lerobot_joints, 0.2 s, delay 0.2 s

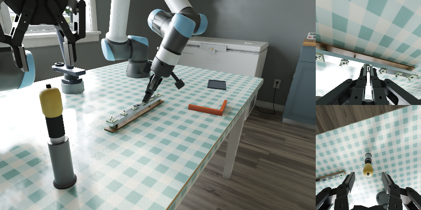R joints -14 -8 108 100 90 1, 508 -392 276, -1 0 -100, -26 -97 0, 63. L joints 26 23 105 112 72 -134, 421 12 66, -37 -16 -92, 38 -93 1, 6. Camera 843 -585 342, -49 78 -39, 84 54 3
{"right_j1.pos": -13.8, "right_j2.pos": -7.7, "right_j3.pos": 107.6, "right_j4.pos": 99.6, "right_j5.pos": 90.1, "right_j6.pos": 1.4, "right_grip.pos": 73, "left_j1.pos": 26.2, "left_j2.pos": 22.6, "left_j3.pos": 105.4, "left_j4.pos": 111.7, "left_j5.pos": 72.4, "left_j6.pos": -134.4, "left_grip.pos": 7}

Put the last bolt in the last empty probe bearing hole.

{"right_j1.pos": -13.8, "right_j2.pos": -7.7, "right_j3.pos": 107.6, "right_j4.pos": 99.5, "right_j5.pos": 90.1, "right_j6.pos": 1.4, "right_grip.pos": 73, "left_j1.pos": 26.1, "left_j2.pos": 22.8, "left_j3.pos": 105.7, "left_j4.pos": 112.3, "left_j5.pos": 72.4, "left_j6.pos": -134.4, "left_grip.pos": 0}
